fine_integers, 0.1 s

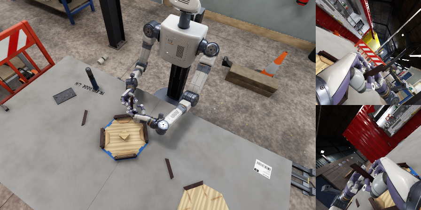R 599 -62 192, 47 88 2, 86 -46 20, 8, tips 18 31 107, 18 62 108, 6 45 63, -10 43 56, -22 42 51. L 603 -46 205, -57 -82 0, -81 57 -17, 20, tips 16 -23 106, 17 -72 107, 6 -44 74, -10 -39 65, -22 -40 59. Base. Camera 1018 304 1048, -49 -22 -84, -48 88 5
59886,-6154,19219,-14818,-11094,-17098,763,1782,3059,10666,1784,6159,10805,644,4484,6276,-999,4304,5592,-2184,4186,5093,60314,-4647,20531,6286,-15186,8801,2014,1629,-2260,10615,1688,-7187,10726,644,-4359,7381,-995,-3914,6459,-2178,-3960,5901,0,0,0

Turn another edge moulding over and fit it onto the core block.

59026,-8542,21887,-15711,-12378,-16054,0,1757,3340,10510,1883,5533,10449,646,4459,6287,-1010,4330,5573,-2137,4148,5105,62121,-2097,21829,6294,-15198,8800,2051,1622,-2248,10613,1662,-7151,10701,645,-4367,7367,-995,-4014,6559,-2078,-3860,6001,-2,-1,0
